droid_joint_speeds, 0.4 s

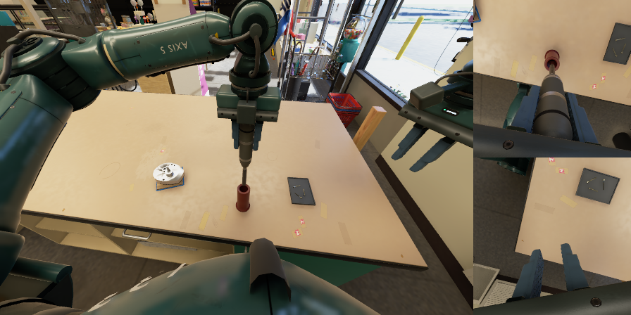R joints 99 64 -74 113 -76 110 -68, 388 -290 278, 0 0 -100, 86 51 0, 24. L joints 103 20 -82 98 -76 100 81, 407 30 268, 0 0 -100, 0 -100 0, 32. Torso joints 333. Base. Camera 111 11 506, 72 10 -69, 14 -99 0

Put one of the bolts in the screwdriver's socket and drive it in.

[0.00, 0.00, 0.00, 0.00, 0.00, 0.00, -0.01, 0.78, 0.01, 0.00, 0.01, -0.01, 0.01, 0.01, -0.02, 1.00, 0.000, 0.000, 0.000, 0.000]
